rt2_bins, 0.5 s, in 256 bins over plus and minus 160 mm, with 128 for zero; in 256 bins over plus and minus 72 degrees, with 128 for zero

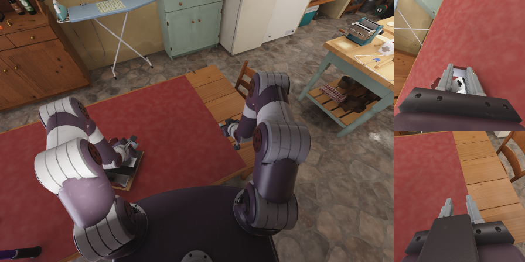R 506 -225 1009, 72 10 -68, 26 -96 14, 34. L 477 269 974, 72 -11 -69, -63 -52 -58, 30. Base. Camera 12 -8 1757, 53 -7 -84, -13 -99 0

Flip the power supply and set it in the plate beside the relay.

0 109 93 126 122 151 105 162 98 181 119 127 152 176 255 128 128 128
